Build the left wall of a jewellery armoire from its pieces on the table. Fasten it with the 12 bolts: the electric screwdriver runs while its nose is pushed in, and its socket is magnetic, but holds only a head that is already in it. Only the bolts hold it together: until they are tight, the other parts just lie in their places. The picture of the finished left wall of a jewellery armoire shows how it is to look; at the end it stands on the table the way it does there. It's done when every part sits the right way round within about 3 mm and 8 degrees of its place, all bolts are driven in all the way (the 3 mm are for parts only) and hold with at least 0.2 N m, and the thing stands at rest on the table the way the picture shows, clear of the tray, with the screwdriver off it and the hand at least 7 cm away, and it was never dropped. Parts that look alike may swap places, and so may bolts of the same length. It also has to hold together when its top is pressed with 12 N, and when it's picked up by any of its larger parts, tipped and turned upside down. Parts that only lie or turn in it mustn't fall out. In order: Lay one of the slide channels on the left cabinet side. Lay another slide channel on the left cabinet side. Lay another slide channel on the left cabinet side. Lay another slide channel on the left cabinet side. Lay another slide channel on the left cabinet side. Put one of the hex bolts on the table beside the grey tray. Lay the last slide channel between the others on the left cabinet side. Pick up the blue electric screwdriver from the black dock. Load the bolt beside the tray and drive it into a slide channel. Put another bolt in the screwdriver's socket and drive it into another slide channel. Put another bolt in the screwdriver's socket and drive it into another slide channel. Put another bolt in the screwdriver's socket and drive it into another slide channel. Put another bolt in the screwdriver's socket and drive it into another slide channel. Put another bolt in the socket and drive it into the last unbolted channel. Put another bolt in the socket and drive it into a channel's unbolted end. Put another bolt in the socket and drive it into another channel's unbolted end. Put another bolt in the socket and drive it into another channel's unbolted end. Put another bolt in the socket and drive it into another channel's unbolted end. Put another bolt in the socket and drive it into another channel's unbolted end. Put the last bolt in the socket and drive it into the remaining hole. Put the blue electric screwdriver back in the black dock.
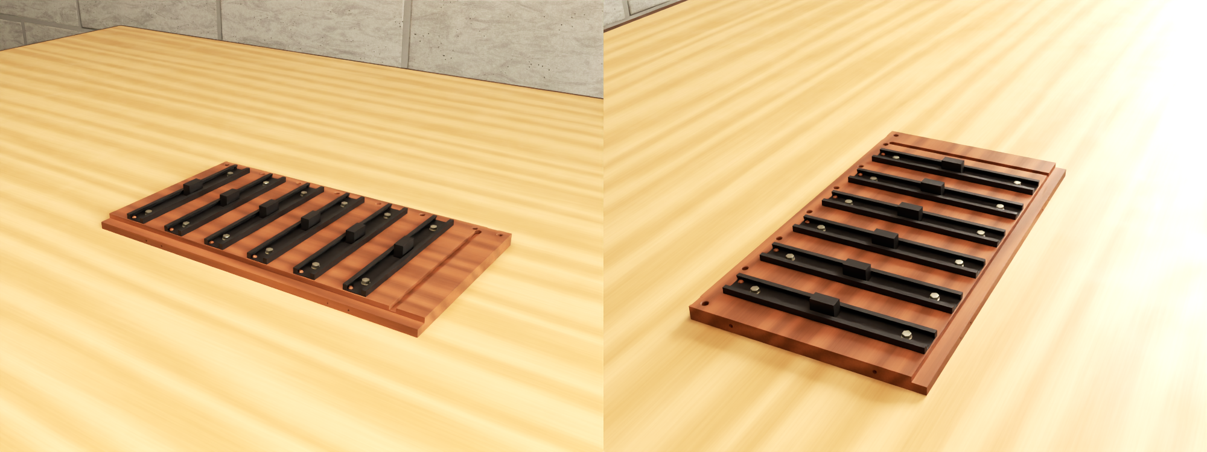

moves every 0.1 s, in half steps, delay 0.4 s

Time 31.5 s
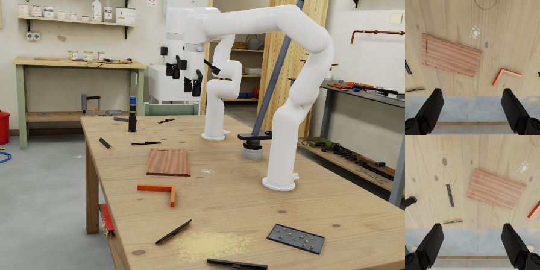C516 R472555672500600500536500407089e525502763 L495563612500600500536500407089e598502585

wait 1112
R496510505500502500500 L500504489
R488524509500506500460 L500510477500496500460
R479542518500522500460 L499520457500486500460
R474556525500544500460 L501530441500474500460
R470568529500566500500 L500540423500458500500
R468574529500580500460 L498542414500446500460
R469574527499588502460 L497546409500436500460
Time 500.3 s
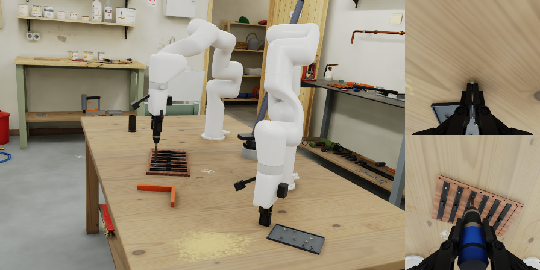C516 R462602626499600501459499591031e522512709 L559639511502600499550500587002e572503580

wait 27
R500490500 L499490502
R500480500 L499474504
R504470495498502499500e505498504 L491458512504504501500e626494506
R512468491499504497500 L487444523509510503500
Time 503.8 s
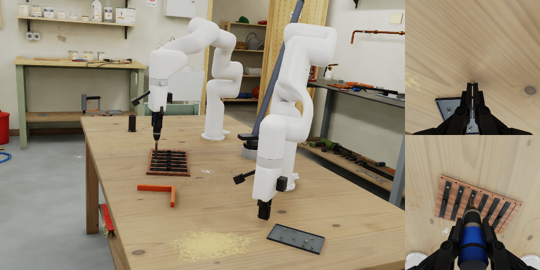C516 R462597625500600500460500592031e523511710 L557633513502600500552499586002e587502581

R556476463473536481500 L427486584528530517500
R557474461472542479500 L426490586529530519500
R556476463473542475500 L427492582526528522500e512512462
R561478463472542473500 L428492580525528524500
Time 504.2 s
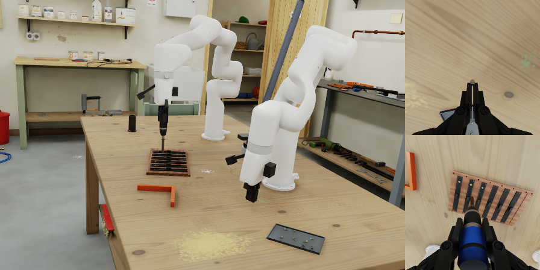C516 R469591621504600492472509596031e524509713 L547625526496599513563493577002e606504584

R557478466474540473500 L430488581525526524500
R554480469475536474500 L431486583523524523500
R548488467479528475500 L432486586521524523500
R536502471487520483500 L436488581518520521500
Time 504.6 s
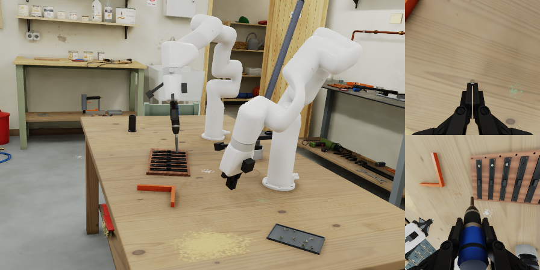C516 R480586613512595472500528596031e524506721 L534623541490595530578489562002e609506578

R526510475491514488500 L441488574515516518500
R523512479493508491500 L449492562510510514500
R513512483496504494500 L462494546507506511500
R507512488 L476498530
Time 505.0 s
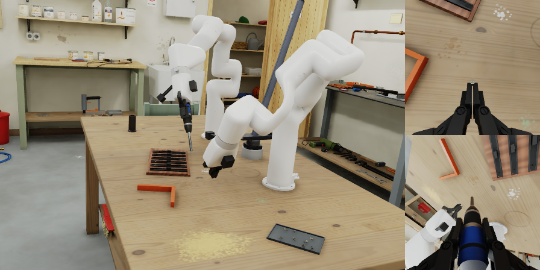C516 R491583606520585452531541586031e524504727 L519621559482586548589493545002e609509569

R503506492 L486500514
L496500505
hold
hold
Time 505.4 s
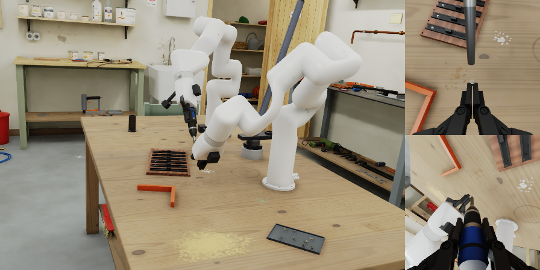C516 R496586601522582447540542581031e525505724 L508619573478579557593500536002e606511562

hold
hold
hold
hold
hold
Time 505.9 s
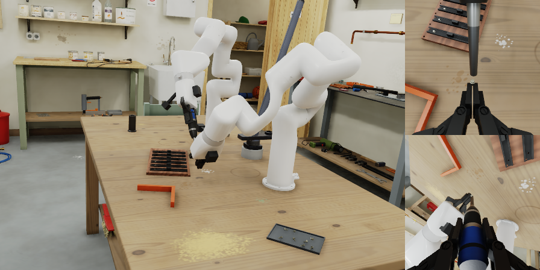C516 R496587600522582447540542581031e526505723 L507619574478579557593500536002e605511561

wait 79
R501500498
R503508492
R502514490
R503510492
R500500496
R501500496
hold
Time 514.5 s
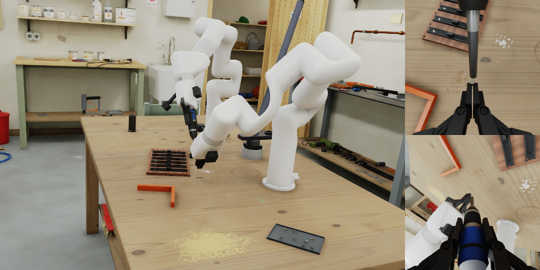C516 R497588599522582447540542581031e526505722 L507619574478579557593500536002e605511561

R501500498
R499500497
hold
R501502498
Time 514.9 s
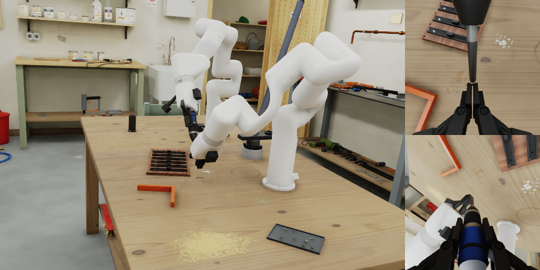C516 R497589598522582447540542581031e526506720 L507619574478579557593500536002e605511561

hold
hold
hold
hold
